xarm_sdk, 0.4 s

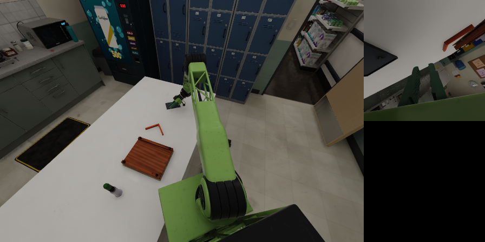R 927 -16 68, -15 84 -51, -95 2 31, 21. Base. Head -19 50. Camera 13 169 964, 61 -21 -77, -33 -94 0
arm.set_servo_cartesian([926.8, -16.0, 68.4, 148.8, 53.1, -117.1])
arm.set_gripper_position(172)
base.move(0.0, 0.0, 0.0)
head.move(-19.2, 49.9)

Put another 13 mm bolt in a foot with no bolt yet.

arm.set_servo_cartesian([984.4, -32.8, 41.8, 175.1, 58.9, -83.2])
head.move(-19.1, 50.0)
